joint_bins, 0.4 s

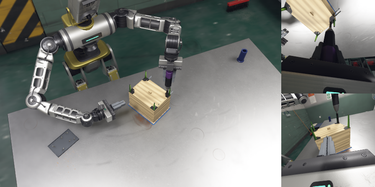R joints 52 42 -67 90 -30 47 -91, 457 -15 935, -1 100 -8, 100 1 0, 2. L joints 91 44 -62 86 87 -100 3, 531 221 1069, 25 -19 -95, 62 79 1, 34. Torso joints 367. Base. Camera 1176 -326 2148, -49 29 -82, 52 85 -1

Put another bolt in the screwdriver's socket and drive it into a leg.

128 128 128 128 128 128 128 0 140 121 132 117 131 116 127 55 128 128 128 128
